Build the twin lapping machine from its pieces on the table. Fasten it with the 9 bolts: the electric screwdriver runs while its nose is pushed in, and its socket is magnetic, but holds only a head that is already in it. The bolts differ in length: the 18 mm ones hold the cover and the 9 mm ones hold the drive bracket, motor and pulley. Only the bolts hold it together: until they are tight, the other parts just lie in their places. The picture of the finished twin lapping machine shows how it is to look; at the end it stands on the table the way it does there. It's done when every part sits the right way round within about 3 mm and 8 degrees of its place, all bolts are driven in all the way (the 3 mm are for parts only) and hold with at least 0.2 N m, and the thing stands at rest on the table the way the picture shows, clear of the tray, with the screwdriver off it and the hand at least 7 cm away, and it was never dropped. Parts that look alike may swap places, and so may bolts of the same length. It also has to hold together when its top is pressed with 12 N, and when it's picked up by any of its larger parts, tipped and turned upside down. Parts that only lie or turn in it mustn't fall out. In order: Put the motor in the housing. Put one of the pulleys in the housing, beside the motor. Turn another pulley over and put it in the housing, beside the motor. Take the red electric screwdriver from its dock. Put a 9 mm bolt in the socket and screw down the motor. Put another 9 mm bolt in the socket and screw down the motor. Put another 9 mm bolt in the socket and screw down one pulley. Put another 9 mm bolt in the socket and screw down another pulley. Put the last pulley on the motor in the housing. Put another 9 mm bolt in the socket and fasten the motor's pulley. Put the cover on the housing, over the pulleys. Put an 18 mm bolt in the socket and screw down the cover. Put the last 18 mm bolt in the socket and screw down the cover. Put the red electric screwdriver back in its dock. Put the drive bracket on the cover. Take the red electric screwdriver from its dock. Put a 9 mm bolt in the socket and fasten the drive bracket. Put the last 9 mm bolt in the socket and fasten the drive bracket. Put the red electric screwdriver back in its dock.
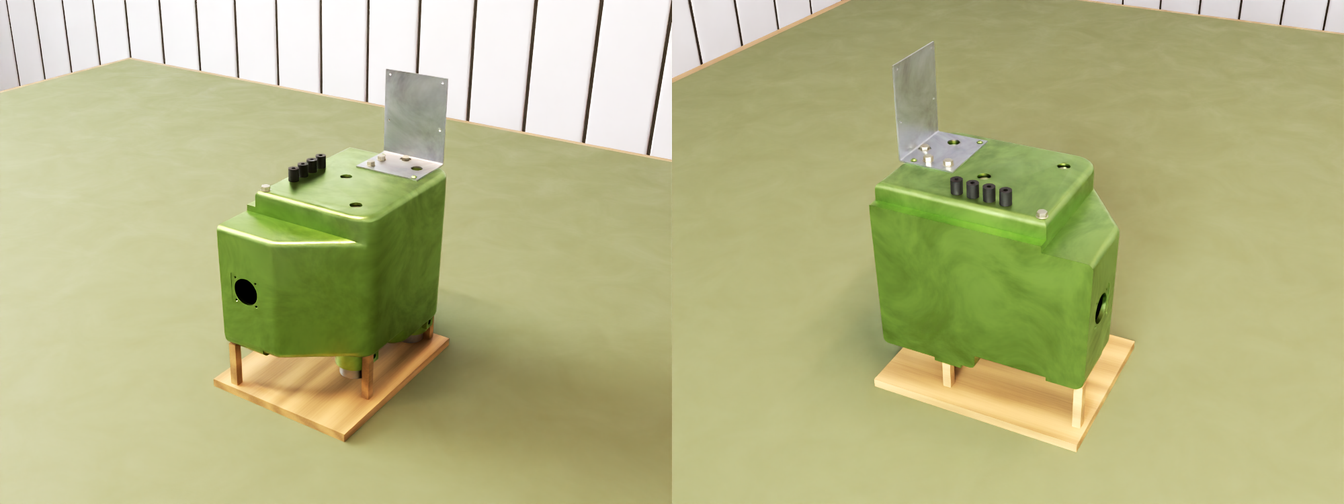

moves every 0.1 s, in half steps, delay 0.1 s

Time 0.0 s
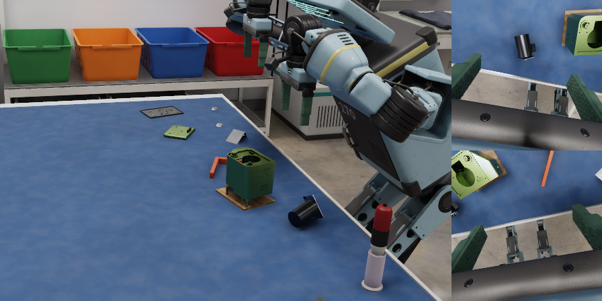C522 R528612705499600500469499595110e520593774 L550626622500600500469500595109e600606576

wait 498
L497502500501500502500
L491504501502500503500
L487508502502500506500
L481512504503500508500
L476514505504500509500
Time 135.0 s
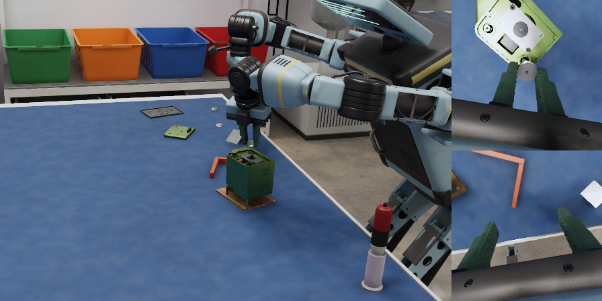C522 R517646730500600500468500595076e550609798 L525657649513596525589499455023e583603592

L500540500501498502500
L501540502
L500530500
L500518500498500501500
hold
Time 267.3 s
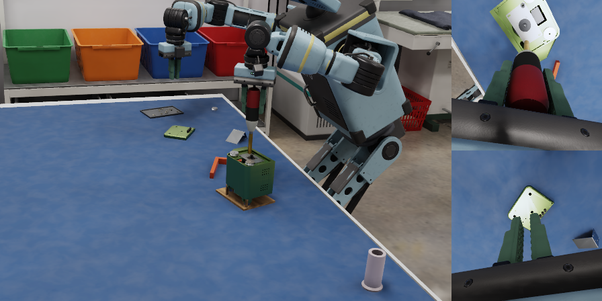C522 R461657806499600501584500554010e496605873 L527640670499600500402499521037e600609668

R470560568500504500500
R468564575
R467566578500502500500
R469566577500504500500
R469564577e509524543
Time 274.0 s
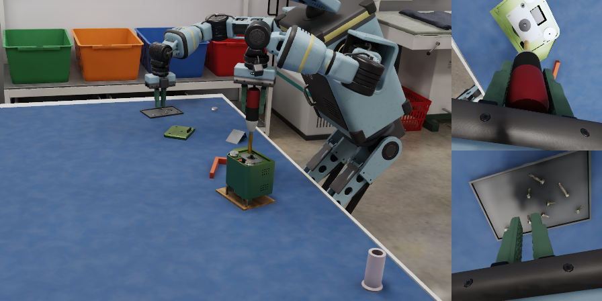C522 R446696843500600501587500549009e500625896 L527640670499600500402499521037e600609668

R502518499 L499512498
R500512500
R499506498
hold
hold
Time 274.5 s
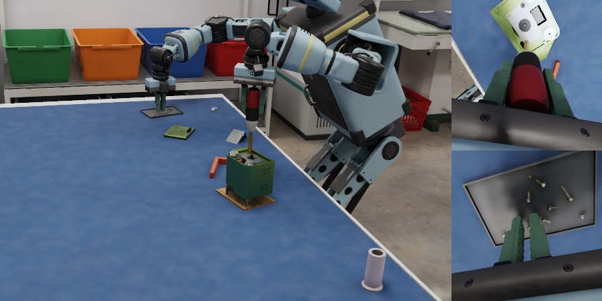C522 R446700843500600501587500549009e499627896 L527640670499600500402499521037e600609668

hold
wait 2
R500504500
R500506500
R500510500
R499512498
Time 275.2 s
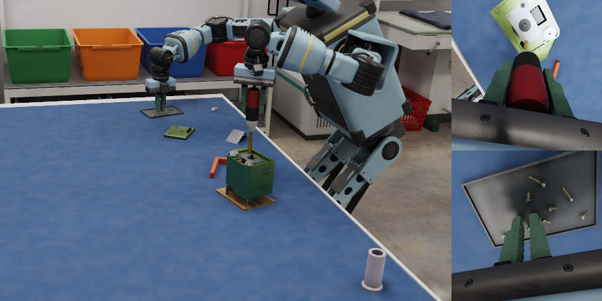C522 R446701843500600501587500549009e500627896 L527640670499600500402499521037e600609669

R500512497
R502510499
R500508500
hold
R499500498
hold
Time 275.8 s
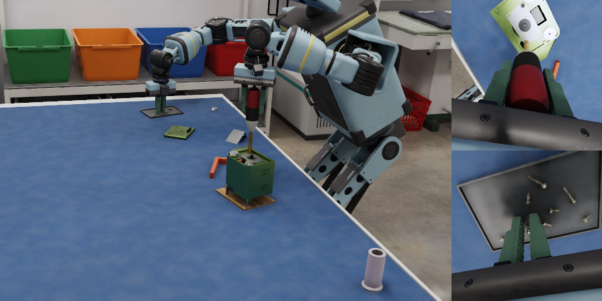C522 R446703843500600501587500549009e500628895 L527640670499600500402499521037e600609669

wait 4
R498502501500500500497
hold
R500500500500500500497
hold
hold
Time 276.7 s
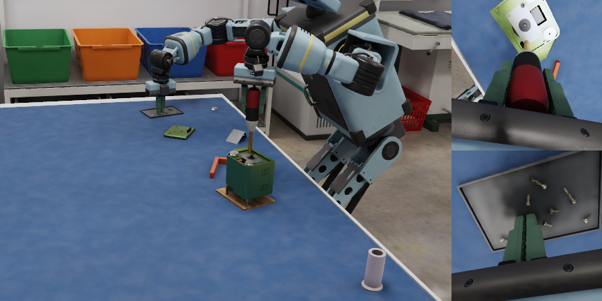C522 R446703843500600501587500549002e500628895 L527640670499600500402499521037e600609669

hold
R499502498500500500504
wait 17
Le499518498
hold
hold
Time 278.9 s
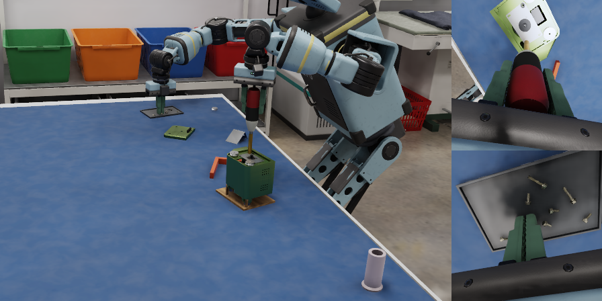C522 R446703843499600501587500550002e499628896 L527640670499600500402499521037e600610668

L499510498
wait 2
L500512500
R500498500 L500504500
R500492500 L499490498
R500482497 L500478500
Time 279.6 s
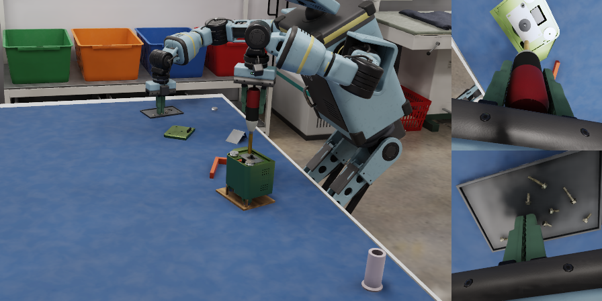C522 R446703843499600501587500550002e499629896 L527640670499600500402499521037e599611668

R504474492 L500470503501498502500
R512466482494502499500 L497464512502496503500e495478504
R521464468489502495500 L492464526507494503500
R530466446485504493500 L486468542511488502500
R543470427483504493500 L479476557517482503500e483488507
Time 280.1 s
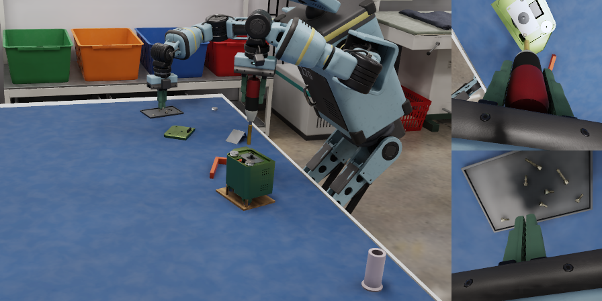C522 R449695839501600497587501549002e500625897 L526632673498600503402497518037e598607669

R550468415480504492500 L475478568521480505500
R552468411479504491500 L475482578524478505500
R548466409477506492500 L472484581525476504500
R549470411479506491500e495498479 L471486580524476502500
R550470412479506491500 L470486578526478501500
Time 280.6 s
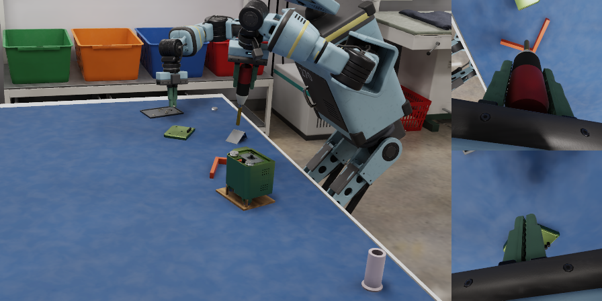C522 R461686816507597478590504544002e498626893 L519628692493597521400493497037e593606671

R551472409477504492500 L471488580527478500500
R551474409476504490500 L473490579524478500500
R549470411477506489500 L475490575522480499500e485498506
R550468412479506491500 L480496564520484498500
R553468413479504491500e494502465 L485502548516488498500
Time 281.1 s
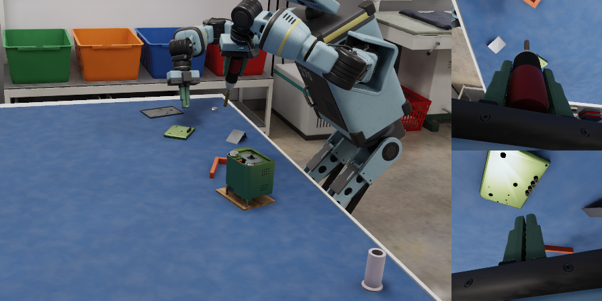C522 R474679793513590459592504539002e497627886 L512625712487591539403496477037e587606673

R553470413479504491500 L489508533510492500500
R550468412477504489500 L493508517
R550466415477504489500 L497504507
R549464418479504488500 L500502503
R548466419480504490500 L500500500503500500500
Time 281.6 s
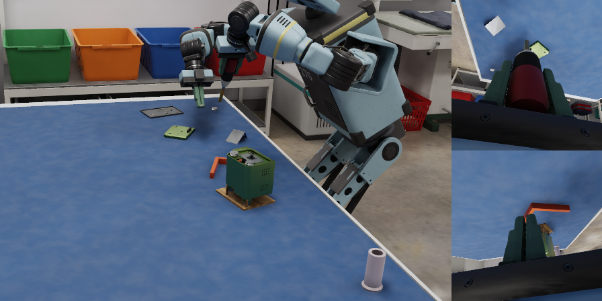C522 R489669766519577440594503534002e496629875 L509626722484587547405499469037e585607673

R542472418481504491500
R536480427485502493500e502504452
R531488441489502495500
R523494456493502497500
R513500473
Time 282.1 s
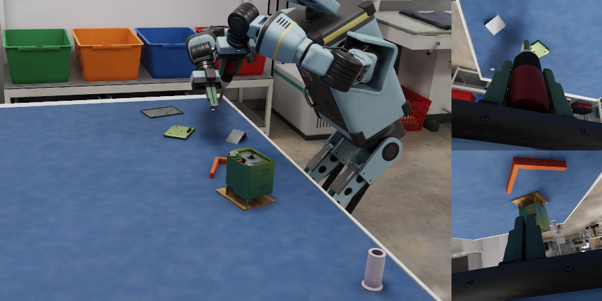C522 R500663745523566428595500531002e496631862 L509627722484586548405500469037e586608673

R503500488
R502500496
hold
hold
hold
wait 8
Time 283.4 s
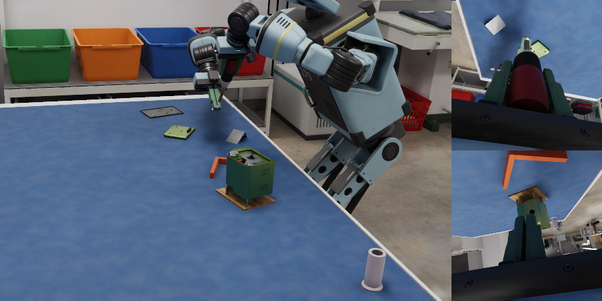C522 R502662742523565427595500531002e496631858 L509627722484586548405500469037e586608673

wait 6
R502498499
R502494496
R503488493
R503486493
R504488495
R502490496
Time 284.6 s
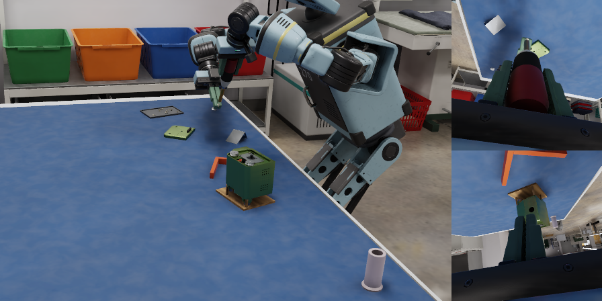C522 R502660740523565427595500531002e496630857 L509627722484586548405500469037e586608673

R502490496
R502492496
R500494497
R500494497
R500492497
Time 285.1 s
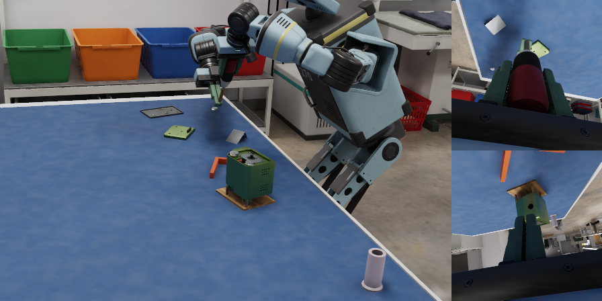C522 R503658739523565427595500531002e496629856 L509627722484586548405500469037e586608673

R502492496
R502490496
R503486493497500500500
R503484493
R503484493
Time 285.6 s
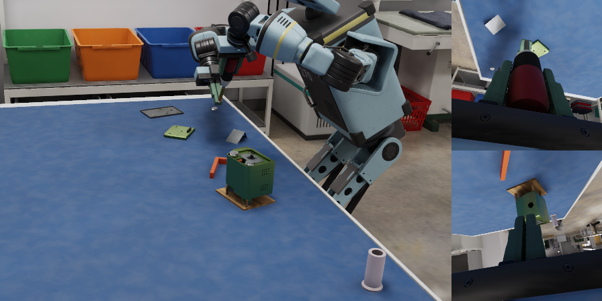C522 R503657738523565428595500531002e496628855 L509626722484586548405499469037e586607673

R503486493
hold
R502494496
R501502502
R501504502
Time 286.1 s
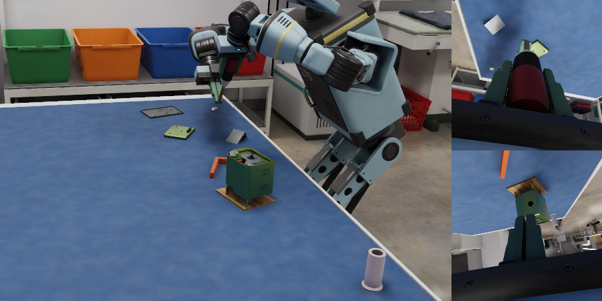C522 R503656738523565428595500531001e496628854 L509626722483586547405499469037e586607673

R501502502
hold
hold
hold
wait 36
R500500497500500500514
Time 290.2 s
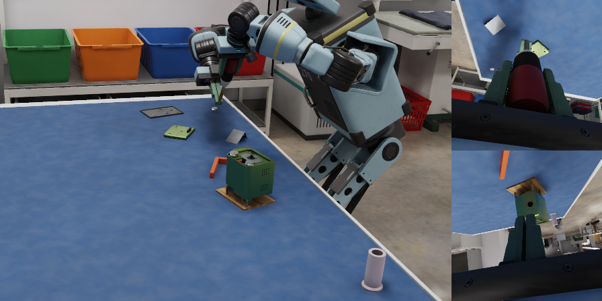C522 R503657739523565427595500531001e496628855 L509626722484586548405499469037e586608673

R500500497500500500512
hold
hold
R501498502 L500496500
R499496506 L502490496
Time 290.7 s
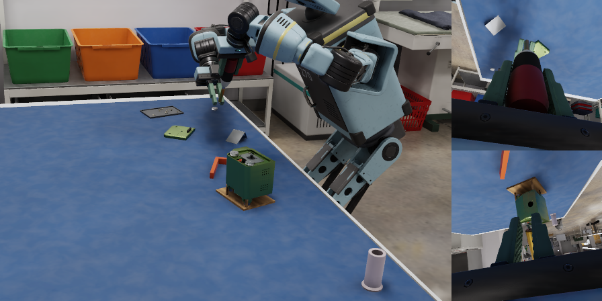C522 R503657738523565427595500531013e496628855 L509626722484587548405500469037e585608673

R495494514 L505484486498500501500
R489490523503502498500 L511482467494498499500
R485490533505506494500 L517484448490498497500
R480496547511514487500 L523490426486500495500
R473506559518522480500 L528494409481500494500
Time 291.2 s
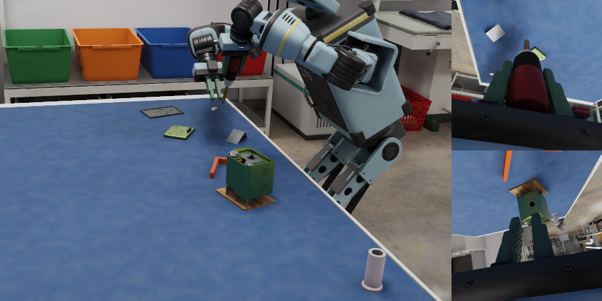C522 R500654744523566428596496527013e496627859 L512623713485589543405499469037e587606673

R466518569525532472500 L531500399478500494500
R462528574529538469500e498480548 L533504395477500492500
R457532578531542468500 L535506391477500492500
R458532579531546468500 L534504389477500492500
R460534581532548469500 L532504391477500492500e519486499
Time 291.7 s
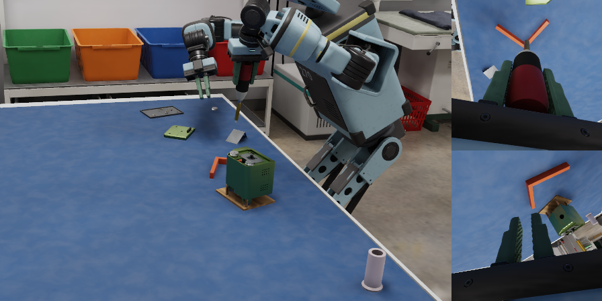C522 R490661765519577439594467488013e495623872 L521624684492597523405499469037e593605671

R460532578529548472500e502484540 L530504395475500493500
R459532576528548475500 L529506400475500493500
R456530576530550476500 L524510411480500492500e510494497
R457534578530552476500e505488531 L518518433486500495500
R459530576526552478500 L510522456490502497500e509504499
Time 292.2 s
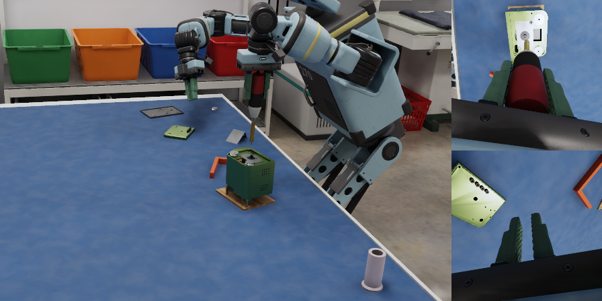C522 R479669786514587453565456438013e496618884 L528626658498600503405499469037e597603670

R460536581528554480500 L506522478493500497500
R455524577526554484500 L501506494
R460534581526556484500
R458528579525556487500
R458528579525556490500
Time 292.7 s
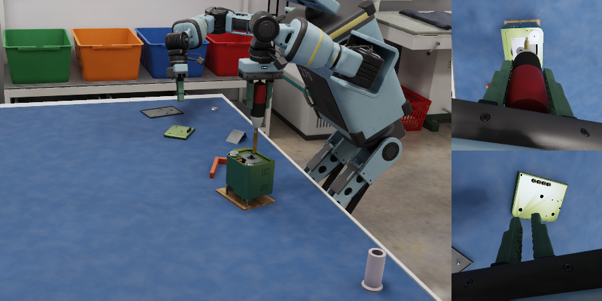C522 R468678808510595469515468406013e498617892 L529631653499600500405499469037e599604670

R458530579524558492497
R456532579523558494500
R457532578522558496500
R457532578523558498500
R459532576522558499500e502496506
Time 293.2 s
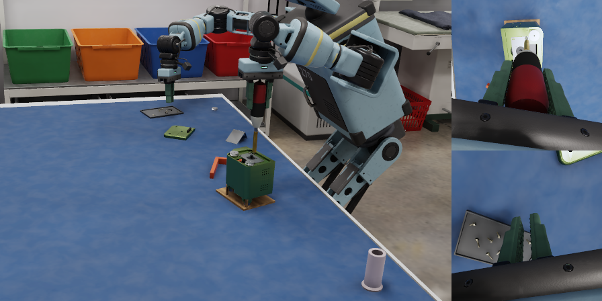C522 R456687830504599487460490409010e500617897 L529631653499600500405499469037e599604670

R466536569517552500500 Le500498500
R472536557514544502500
R478532541510530503500
R488536528507518503500
R493522510
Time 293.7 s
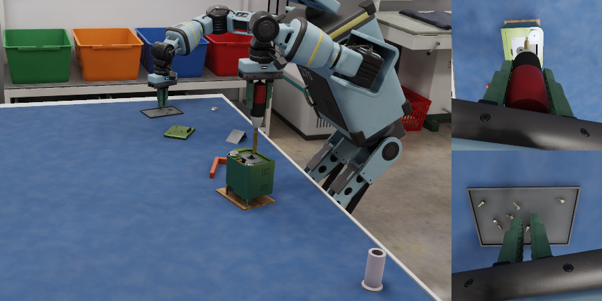C522 R448696846500600500427500432010e500617898 L529631653499600500405499469037e599604670

R498516504500502500500
hold
hold
hold
hold
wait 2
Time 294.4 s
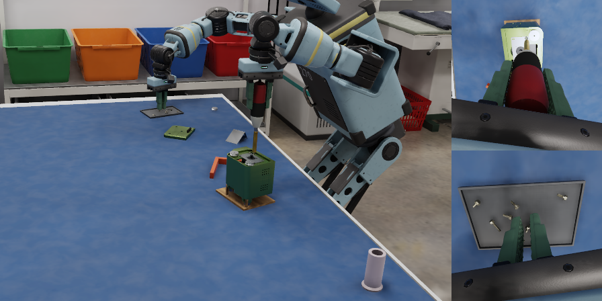C522 R448699847500600500426500433010e500619898 L529631653499600500405499469037e599604670

hold
hold
hold
hold
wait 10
L500502500
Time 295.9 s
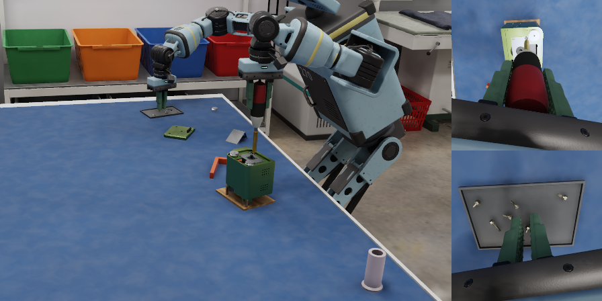C522 R448699847500600500426500433010e500619898 L529631653499600500405499469037e599604670

L500508500
L500510500
L500508500
L500508500
L500508500
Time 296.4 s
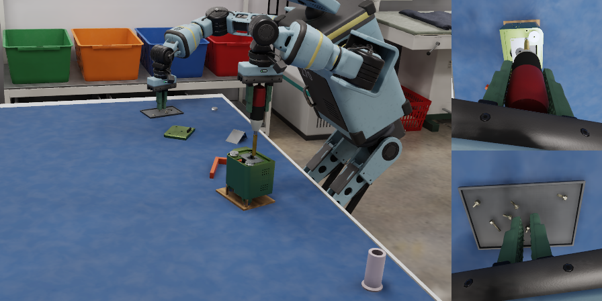C522 R448699847500600500426500433010e500619898 L529634653499600500405499469037e600605669

L501506502
L501504502
hold
L500500500
hold
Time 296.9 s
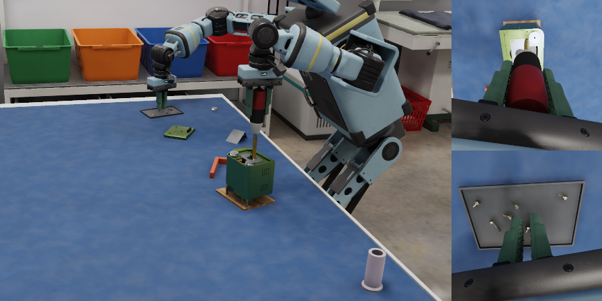C522 R448699847500600500426500433010e500619898 L529636653499600500405499469037e600606669

hold
hold
hold
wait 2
L498500501
L500506503
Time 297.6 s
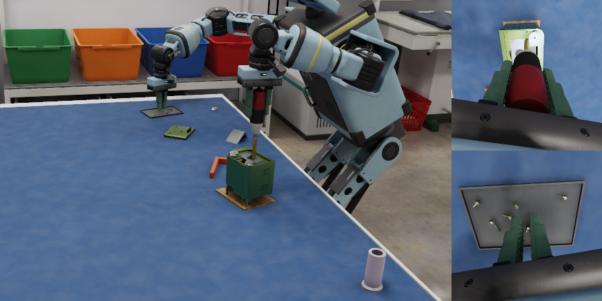C522 R448699847500600500426500433010e500619898 L529636653499600500405499469037e600606669

L501510502
L501510502
L500512500
hold
L502510499
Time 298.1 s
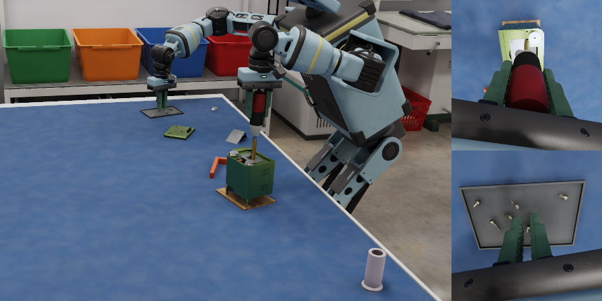C522 R448699847500600500426500433010e500619898 L529638654499600499405499469037e601607669

L502510499
hold
L500512497
hold
hold
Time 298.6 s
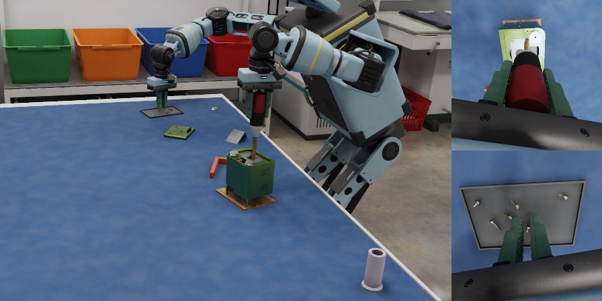C522 R448699847500600500426500433010e500619898 L529638654499600500405499469037e601607669

hold
hold
hold
hold
hold
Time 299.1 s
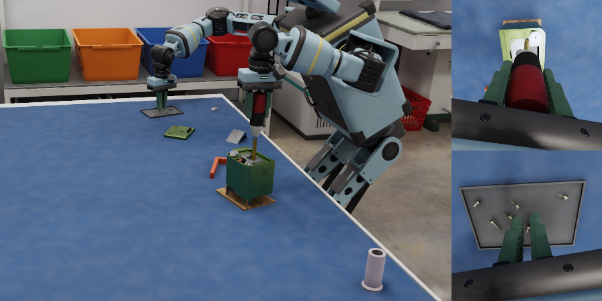C522 R448699847500600500426500433010e500619898 L529638654499600500405499469037e601607669

L499512496
hold
L501512494
L500512493
hold
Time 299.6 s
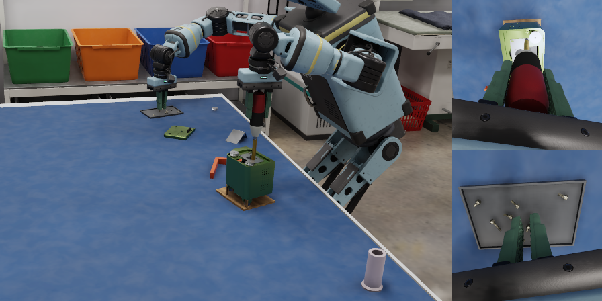C522 R448699847500600500426500433010e500619898 L529638654499600501405499469037e601607669

hold
hold
hold
hold
hold
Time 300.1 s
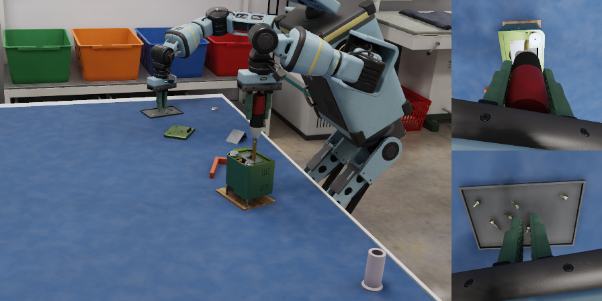C522 R448699847500600500426500433010e500619898 L529639653499600500405499469037e601607669

L500508497e496522498
hold
L500510497
hold
L499510498
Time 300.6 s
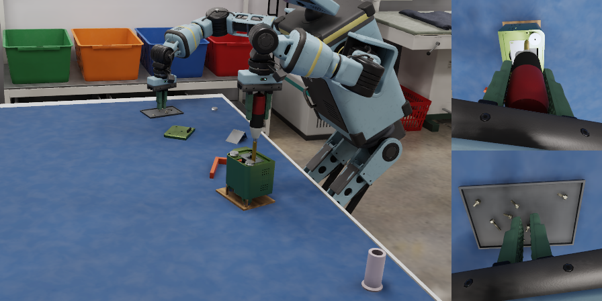C522 R448699847500600500426500433010e500619898 L529639653499600500405499469037e600610668

L499510498
L500510497
L500510497
hold
hold
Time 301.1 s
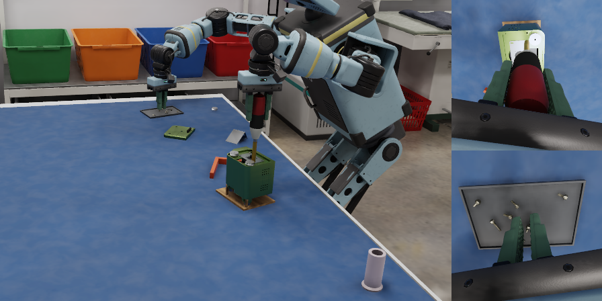C522 R448699847500600500426500433010e500620898 L529639653499600500405499469037e600610668

hold
hold
L499510498e494520499
Re499500498
L500510497e499510498
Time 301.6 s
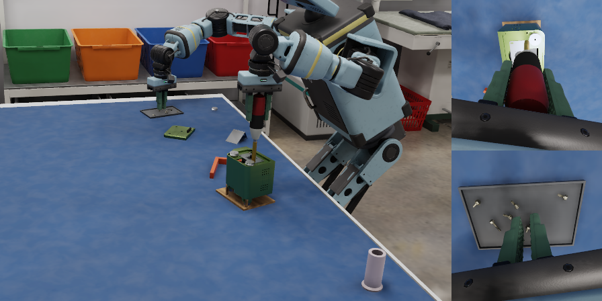C522 R448700847500600500426500433010e500620898 L529640653499600500405499469037e600612668

R498496497501500502500
R503506500
L499510498
hold
hold
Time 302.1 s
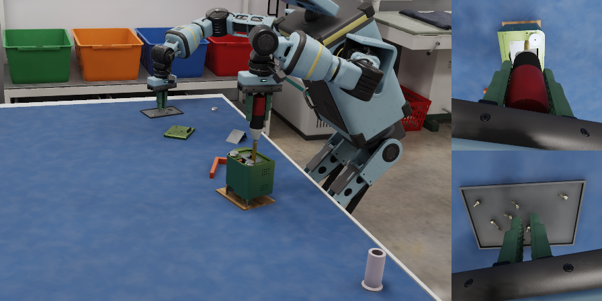C522 R448699847499600501425500433010e500620898 L529640653499600500405499469037e600613668

L500512497
hold
hold
hold
hold
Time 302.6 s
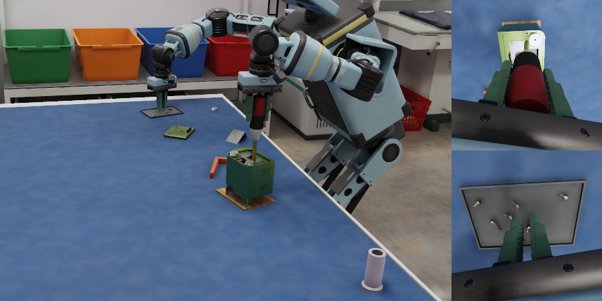C522 R448699847499600501425500433010e500620898 L529640653499600500405499469037e600613668

L499512498
hold
hold
hold
hold
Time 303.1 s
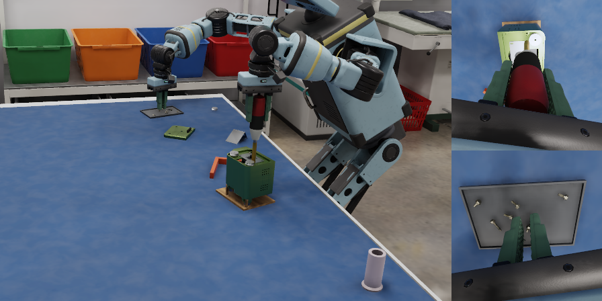C522 R448699847499600501425500433010e500620898 L529640653499600500405499468037e600613668

L500512497
hold
hold
hold
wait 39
R499498498
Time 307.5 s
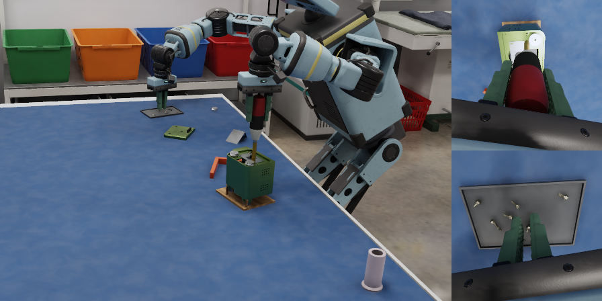C522 R448699847499600501425500433010e500620898 L529640653499600500405499469037e600613668

R500494500
R500486497
R503474493
R506462484
R508450470
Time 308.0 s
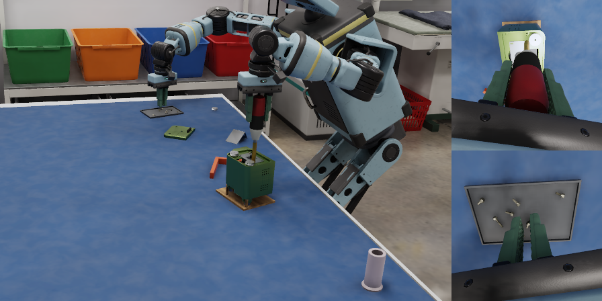C522 R448695846499600501425500433010e500618899 L529640653499600500405499469037e600613668

R513444453
R520442442e495466472
R522440432
R525438425
R526440427
